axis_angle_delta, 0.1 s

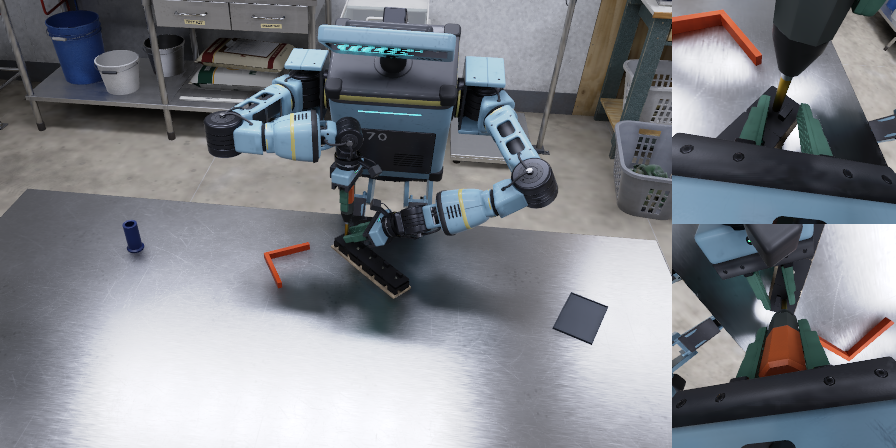R 337 -90 160, 1 0 -100, 97 -25 1, 33. L 333 -78 50, -22 -84 -50, -97 25 0, 33. Base. Camera 1673 74 1133, -78 -11 -61, -14 99 0

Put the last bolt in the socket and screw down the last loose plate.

right position: 0.0 0.0 -0.1; rotation: -0.28 0.73 -0.63 0.2; gripper: 0.0
left position: 0.0 -0.1 0.0; rotation: 0.94 0.10 -0.34 0.2
base: 0.0 0.0 0.0
